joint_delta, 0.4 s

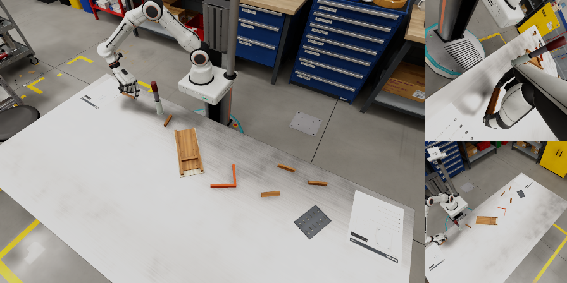R joints 58 35 97 -134 -86 32, 380 -383 802, 24 -12 -96, -17 97 -16, 58, tips 21 13 177, 21 120 178, 9 64 89, -14 61 79, -31 59 72. Torso joints 467. Base. Camera 1157 757 1847, -53 -33 -78, -52 86 0

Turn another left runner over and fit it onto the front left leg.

R418543425399423668485t501516499i501484499m500500500r499500500l501500500 B500500500
